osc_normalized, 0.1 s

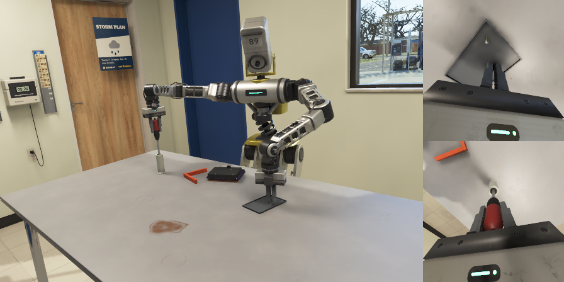R 383 -458 239, 0 0 -100, 87 -50 0, 30. L 535 241 16, 0 0 -100, -17 99 0, 6. Base. Camera 1635 713 549, -81 -54 -23, -53 84 -9

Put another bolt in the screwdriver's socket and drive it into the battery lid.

[-0.007, 0.036, 0.102, 0.021, -0.008, -0.001, 1.00, -0.008, -0.016, 0.000, 0.000, 0.000, 0.000, 0.62, 0.000, 0.000, 0.000]
